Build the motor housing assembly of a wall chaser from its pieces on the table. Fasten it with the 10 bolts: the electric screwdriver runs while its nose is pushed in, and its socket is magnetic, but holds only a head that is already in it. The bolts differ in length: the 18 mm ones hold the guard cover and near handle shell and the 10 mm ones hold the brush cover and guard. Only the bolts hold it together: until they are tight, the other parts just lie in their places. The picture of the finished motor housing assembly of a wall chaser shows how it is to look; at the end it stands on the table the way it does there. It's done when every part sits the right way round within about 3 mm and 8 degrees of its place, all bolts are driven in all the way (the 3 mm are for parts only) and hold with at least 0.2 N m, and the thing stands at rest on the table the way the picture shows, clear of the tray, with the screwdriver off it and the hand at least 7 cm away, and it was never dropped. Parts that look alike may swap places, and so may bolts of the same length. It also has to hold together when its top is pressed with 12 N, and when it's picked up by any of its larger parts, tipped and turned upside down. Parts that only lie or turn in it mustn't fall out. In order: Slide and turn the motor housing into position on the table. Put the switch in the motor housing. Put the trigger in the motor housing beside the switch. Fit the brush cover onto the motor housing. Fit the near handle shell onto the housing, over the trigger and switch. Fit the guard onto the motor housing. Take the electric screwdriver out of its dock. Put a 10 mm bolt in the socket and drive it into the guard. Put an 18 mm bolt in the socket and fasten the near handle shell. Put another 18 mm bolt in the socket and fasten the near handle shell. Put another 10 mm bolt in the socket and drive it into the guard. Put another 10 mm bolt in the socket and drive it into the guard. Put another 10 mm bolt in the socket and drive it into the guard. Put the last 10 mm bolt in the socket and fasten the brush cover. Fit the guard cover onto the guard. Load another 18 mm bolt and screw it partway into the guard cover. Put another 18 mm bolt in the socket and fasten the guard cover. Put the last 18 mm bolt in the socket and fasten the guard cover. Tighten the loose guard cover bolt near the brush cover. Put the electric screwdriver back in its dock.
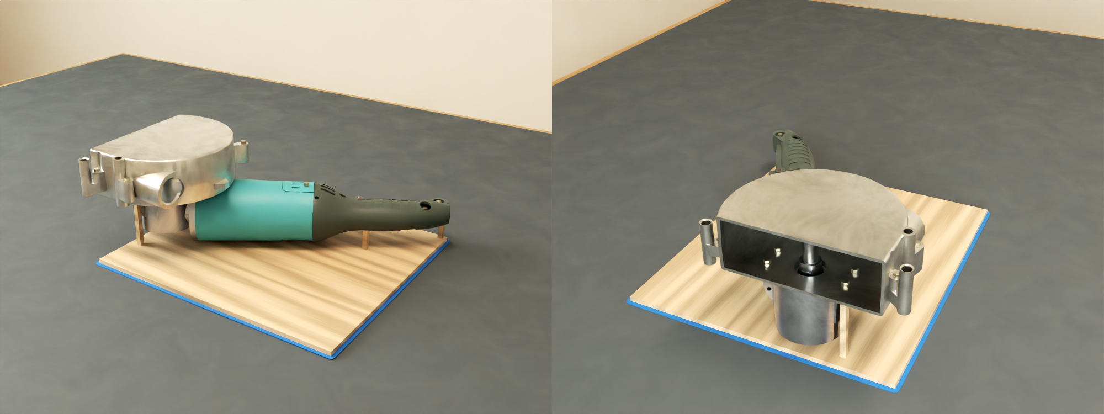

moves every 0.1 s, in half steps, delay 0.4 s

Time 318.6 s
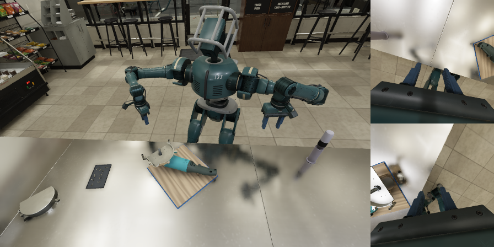C541 R431675454501600501445500584040e406630523 L594649404499600500400499499054e653628434

L610496496500478500505e524476590
Re499506498 L610498496502478499500e514462588
L610498496500480500500e506446585
Re499508498 L611502497499482498500e496444577
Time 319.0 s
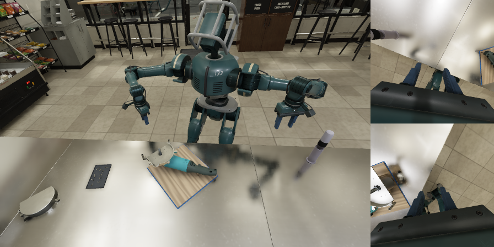C541 R431675454501600501445500584040e406629523 L610648403499600500401499488054e659627446

L613500497499486498500e490438564
L608502497499492498500e486440546
L602504497499494498500
L586512500500498500503
